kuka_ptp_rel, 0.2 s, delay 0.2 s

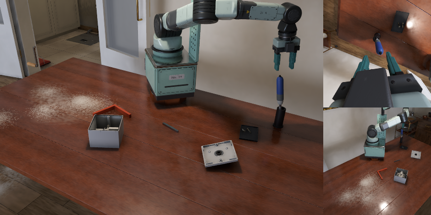R joints -94 66 81 82 -65 79 93, -399 381 293, -10 3 -100, 98 -17 -10, 52. Camera 419 1519 820, -21 -85 -49, -97 24 1

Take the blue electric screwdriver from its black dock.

PTP_REL {A1 1.02, A2 0.86, A3 -0.79, A4 3.88, A5 -3.46, A6 -3.27, A7 2.99}
